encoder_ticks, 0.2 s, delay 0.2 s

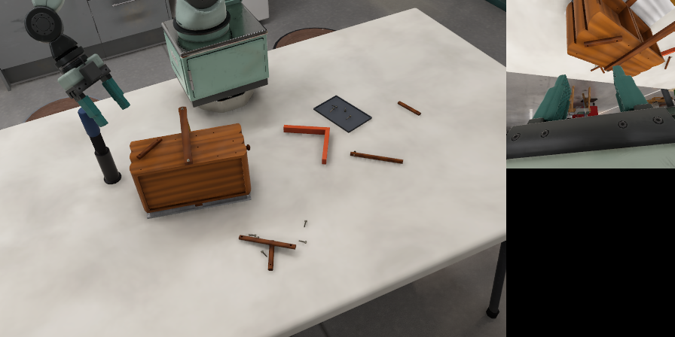R joints 80 30 22 114 33 46 -119, 306 -344 269, 46 32 -83, -56 83 0, 60. Camera 1240 -337 920, -67 22 -70, 39 92 -8
2960,2387,2304,3341,2419,2577,694,60

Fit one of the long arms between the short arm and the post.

2804,2365,2312,3395,2397,2462,821,60
